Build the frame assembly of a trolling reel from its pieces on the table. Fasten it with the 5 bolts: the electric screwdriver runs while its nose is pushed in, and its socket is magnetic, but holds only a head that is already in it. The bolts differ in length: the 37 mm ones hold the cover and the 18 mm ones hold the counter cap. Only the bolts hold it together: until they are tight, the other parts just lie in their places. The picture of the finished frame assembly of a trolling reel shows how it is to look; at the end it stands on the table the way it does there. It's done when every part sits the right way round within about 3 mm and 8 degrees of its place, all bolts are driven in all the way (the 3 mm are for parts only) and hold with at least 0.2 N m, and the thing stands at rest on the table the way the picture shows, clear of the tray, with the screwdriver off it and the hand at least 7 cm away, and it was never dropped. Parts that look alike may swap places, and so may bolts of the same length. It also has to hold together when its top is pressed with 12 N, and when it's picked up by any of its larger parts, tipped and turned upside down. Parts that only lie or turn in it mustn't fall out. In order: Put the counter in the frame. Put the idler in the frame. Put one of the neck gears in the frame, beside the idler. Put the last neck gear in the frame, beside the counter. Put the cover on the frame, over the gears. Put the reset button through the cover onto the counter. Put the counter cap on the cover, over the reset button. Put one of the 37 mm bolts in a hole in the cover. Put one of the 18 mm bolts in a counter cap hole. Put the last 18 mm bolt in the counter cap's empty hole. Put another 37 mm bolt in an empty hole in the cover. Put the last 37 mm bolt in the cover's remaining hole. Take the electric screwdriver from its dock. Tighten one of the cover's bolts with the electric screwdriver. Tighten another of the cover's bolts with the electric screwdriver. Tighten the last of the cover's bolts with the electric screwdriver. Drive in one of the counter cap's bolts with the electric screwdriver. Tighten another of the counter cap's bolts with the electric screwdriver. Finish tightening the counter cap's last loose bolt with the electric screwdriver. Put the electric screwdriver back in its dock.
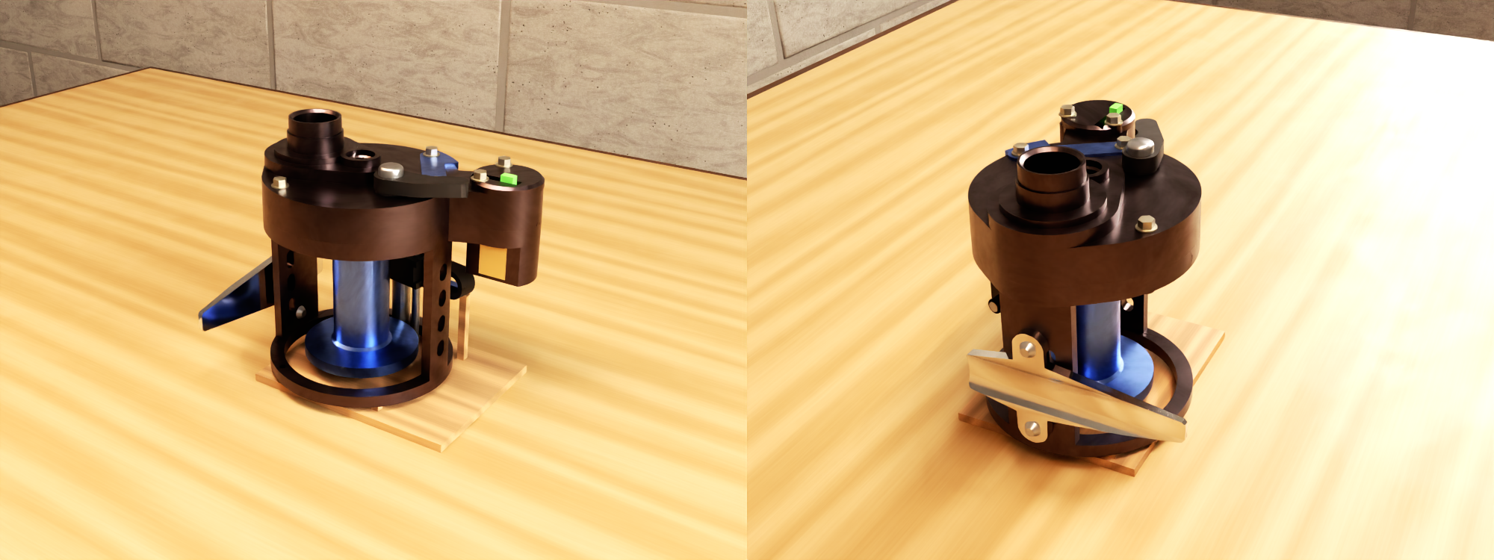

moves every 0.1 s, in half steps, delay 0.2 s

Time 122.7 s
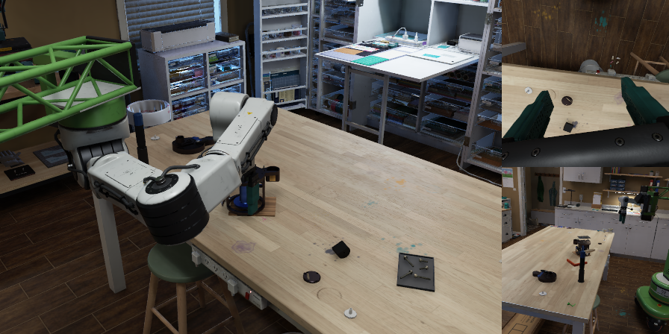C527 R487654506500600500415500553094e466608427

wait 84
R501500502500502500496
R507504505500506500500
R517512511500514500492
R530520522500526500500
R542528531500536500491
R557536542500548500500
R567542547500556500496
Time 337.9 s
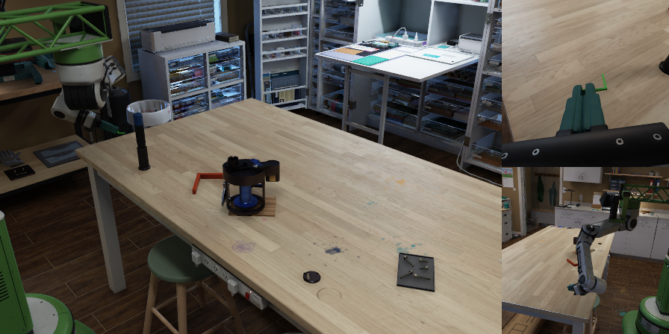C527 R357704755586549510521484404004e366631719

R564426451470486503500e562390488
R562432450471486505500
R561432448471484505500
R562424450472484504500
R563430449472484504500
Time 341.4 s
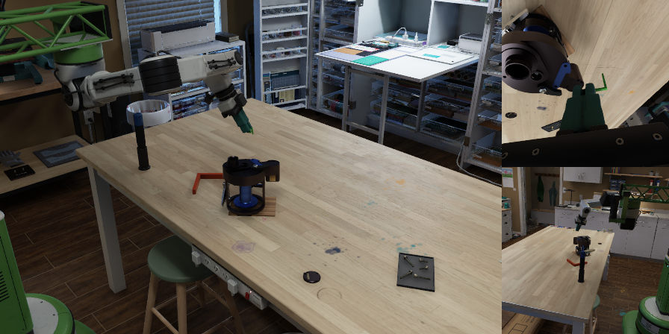C527 R497664645544590500534484593004e441594570

R560526451485472506500
R546538463489478506500
R530542476493484504500
R518542488494490501500e509534500
R509538495497496499500
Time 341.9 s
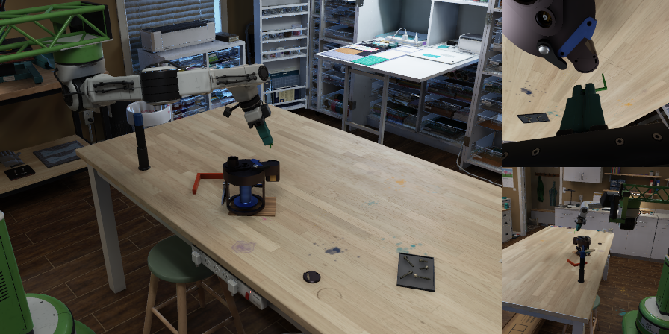C527 R512671632538592498510498599004e441600568

R502530499
hold
R498504501
hold
hold
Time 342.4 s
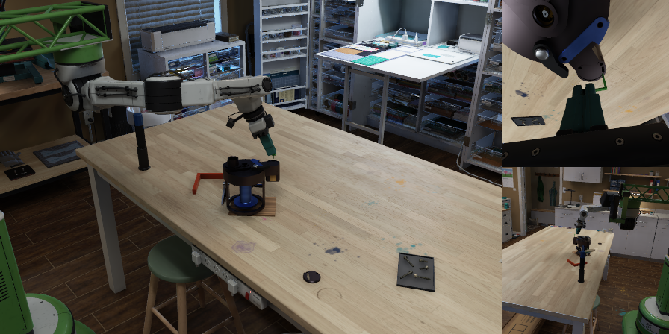C527 R514678631538592498507499600004e442606568

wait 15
R500504500
R499508503
R499508503
R501506502
R500504500
R500504500
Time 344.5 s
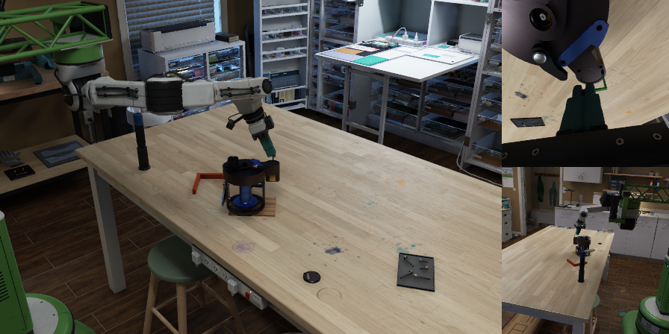C527 R514680631538592498507499600004e443606568

R501504502
hold
R499502503
R498502501
R500504500
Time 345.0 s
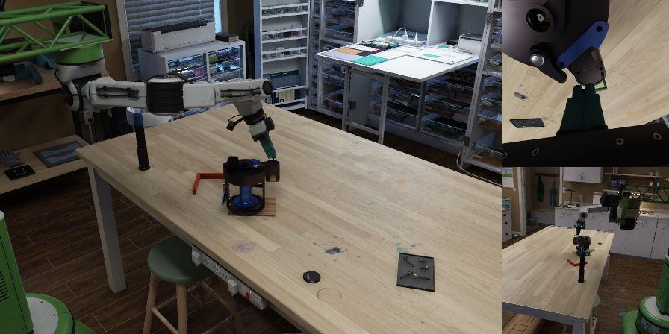C527 R514681631538592498507499600004e443607569

R500504500
R500506500
R500508500
R500510500
R500510500
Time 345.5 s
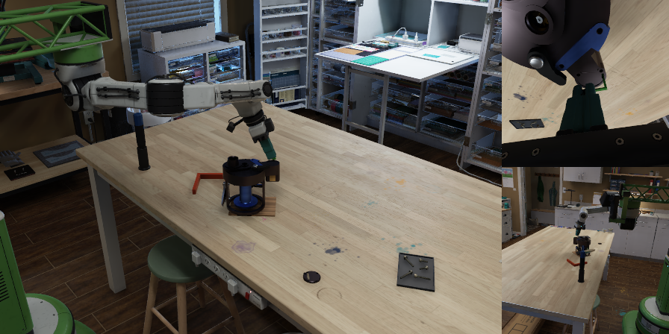C527 R514682631538592498507499600004e443608569

R500512500
R500510500
R499508503
R499506503
R498506501
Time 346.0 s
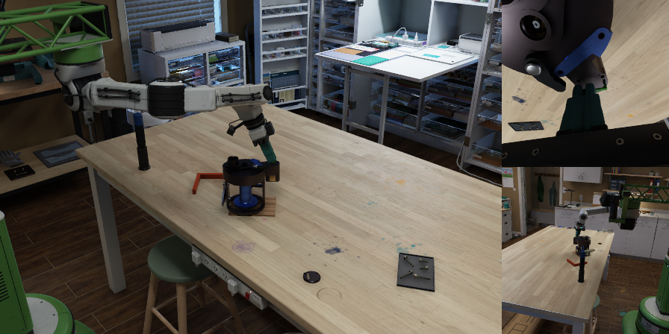C527 R514685631538592498507499600004e444609569

R500506500
R500506500
R500506500
hold
R500498500
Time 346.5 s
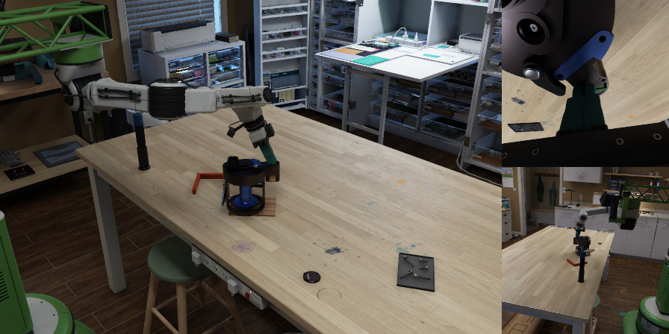C527 R514687631538592498507499600004e444610569

hold
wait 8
R500500500
hold
R499500503498498501500
R498498501
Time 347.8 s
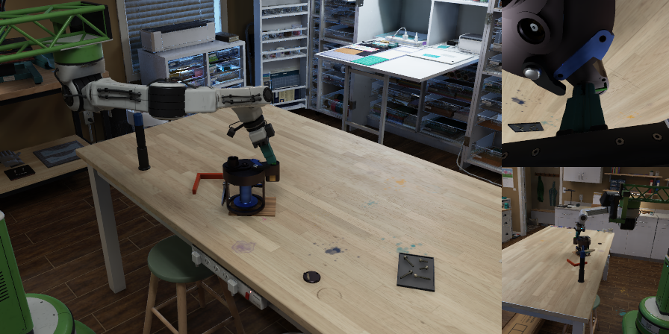C527 R514687631538592498507499600004e444610569

hold
R499502498
hold
hold
R500502500
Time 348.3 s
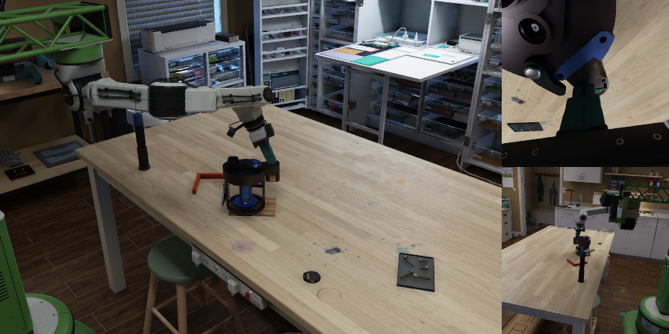C527 R514687631538593498506500600004e444610569

R500504500
hold
R501504502
hold
R499504503
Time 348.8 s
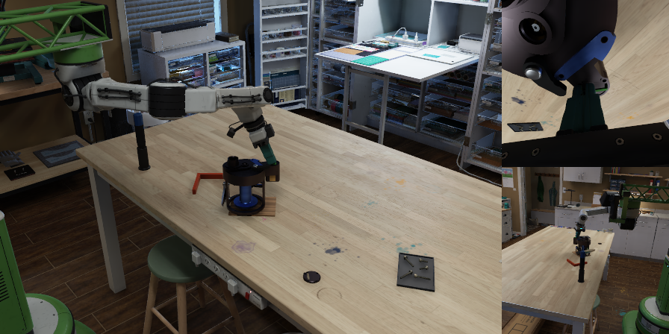C527 R514687631538593498506500600004e444610569

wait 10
R498502501
hold
hold
R499504503
hold
R501506502
hold
hold
R499504503
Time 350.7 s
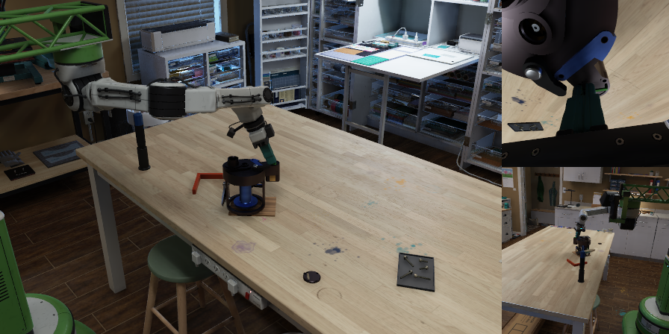C527 R514687631538592497506500600004e444610569

hold
R499504503500500500514
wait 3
R499502498501500502500
hold
hold
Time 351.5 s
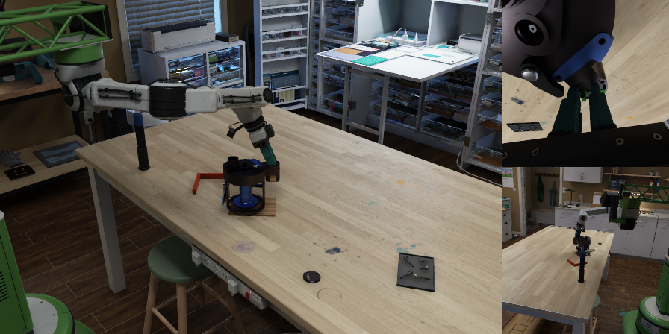C527 R514687632538592498506500600018e444610570

R500500500
R499494498
R500480500
R499462503
R501452502
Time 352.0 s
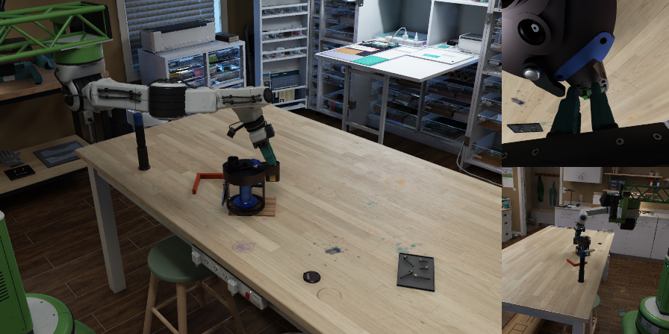C527 R514687631537593498506500600018e444610569

R500450500
R502464499
R500484500
hold
hold
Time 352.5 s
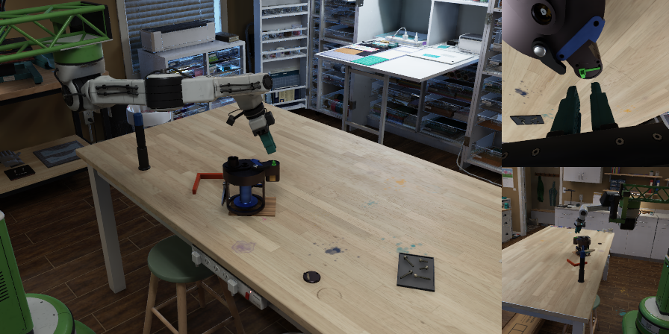C527 R514676632537593498506500600018e443604569

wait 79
R500496500
R500490500
R500484500
R500482500
R498484501
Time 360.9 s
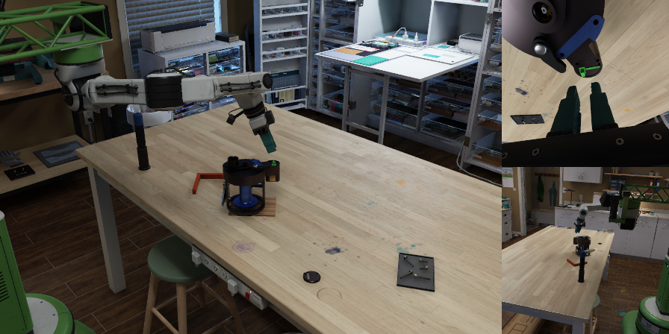C527 R514675632537593498506500600018e443604569

hold
hold
hold
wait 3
B500497500
B499492500
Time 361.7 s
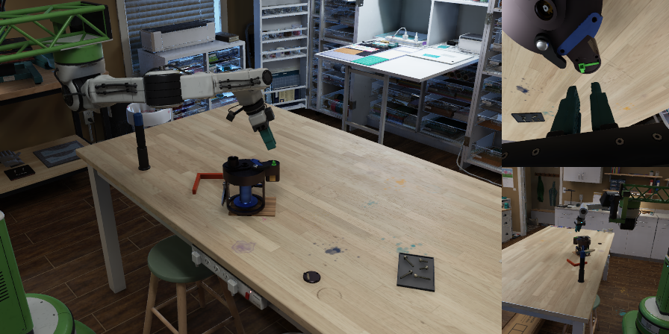C527 R514673632537593498506500600018e442602569

B498486500
B498482500
B498477500
R500498500 B497472500
B496468500
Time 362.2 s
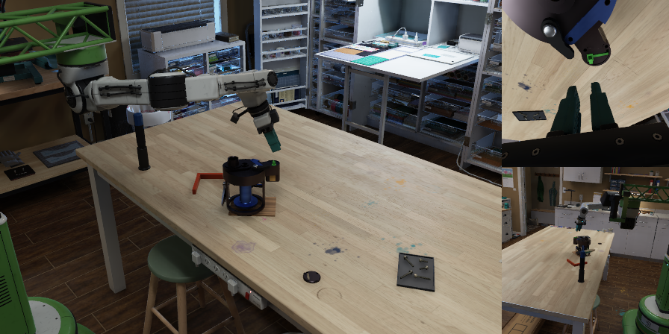C527 R518673626537593498506500600018e446602565

B496464500
B496460500
B495457500
B495454500
B495451500
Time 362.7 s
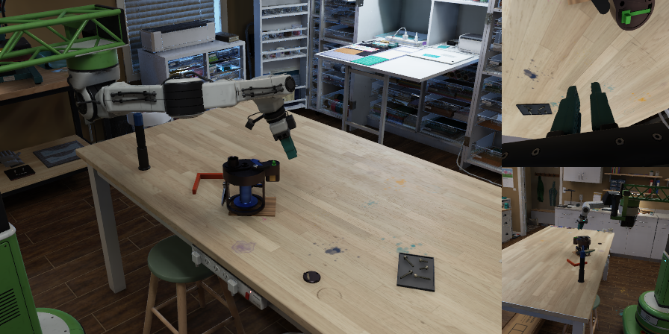C527 R531673611537593498506500600018e458602550

B495448500
B494446500
B494446500
B494445500
B494444500
